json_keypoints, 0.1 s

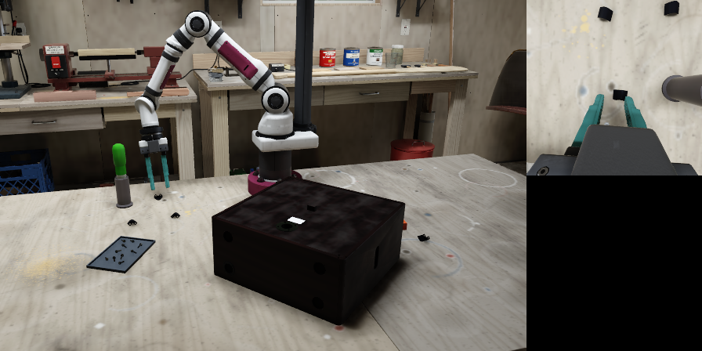R -30 -352 41, 29 7 -95, -1 -100 -7, 32. Camera 1333 -389 553, -91 24 -34, 26 97 0
{"arm": {"points": [-64.6, -359.7, 155.8, -29.4, -325.9, 43.2, -29.7, -377.4, 39.5]}}

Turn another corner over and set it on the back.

{"arm": {"points": [-83.5, -359.3, 149.5, -38.3, -334.1, 38.2, -39.8, -385.7, 37.9]}}
